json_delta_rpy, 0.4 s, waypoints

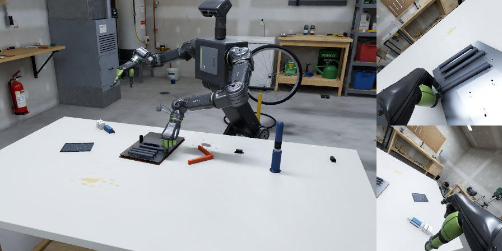R 520 -239 1018, 33 9 -94, 91 24 34, 72, tips 15 -12 123, 15 106 123, 6 43 75, -10 40 66, -21 39 59. L 517 231 790, 4 -6 -100, -81 -58 0, 0, tips 14 -44 122, 18 -50 124, 7 -45 64, -10 -42 57, -21 -41 52. Base. Camera 1229 1495 1476, -52 -78 -36, -83 55 0

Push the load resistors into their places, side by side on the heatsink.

{"right": {"position": {"x": 0.0, "y": -0.2, "z": -0.1}, "thumb": {"thumb_x": -0.2, "thumb_y": -0.1, "thumb_z": 0.4}, "index": {"index_x": 0.0, "index_y": 0.5, "index_z": 0.1}, "middle": {"middle_x": 0.0, "middle_y": 0.0, "middle_z": -0.1}, "ring": {"ring_x": 0.0, "ring_y": 0.3, "ring_z": 0.0}, "little": {"little_x": 0.1, "little_y": -0.2, "little_z": -0.6}}, "left": {"position": {"x": 2.5, "y": -1.4, "z": 0.0}, "thumb": {"thumb_x": 2.6, "thumb_y": -11.2, "thumb_z": -4.7}, "index": {"index_x": 1.5, "index_y": 10.8, "index_z": -5.0}, "middle": {"middle_x": 0.0, "middle_y": 0.1, "middle_z": -0.4}, "ring": {"ring_x": 0.0, "ring_y": -1.0, "ring_z": -1.0}, "little": {"little_x": 0.0, "little_y": -1.0, "little_z": -1.0}}}
